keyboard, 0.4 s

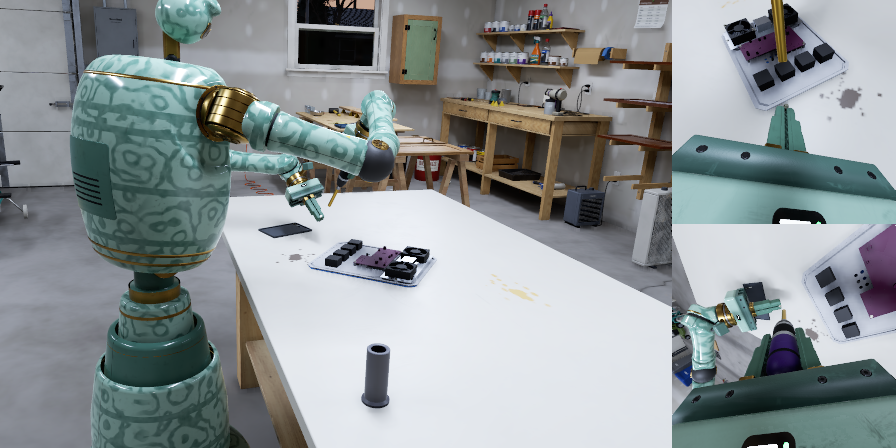R 44 309 1588, -35 87 36, 61 50 -62, 32. L -34 472 1676, 52 62 -60, -84 23 -49, 2. Base. Camera 557, 1 28 96, 100 -4 0

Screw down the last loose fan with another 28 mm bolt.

R> a7 f19 w9 x32 L> d6 r1 s9 k10 q11 j7 x2
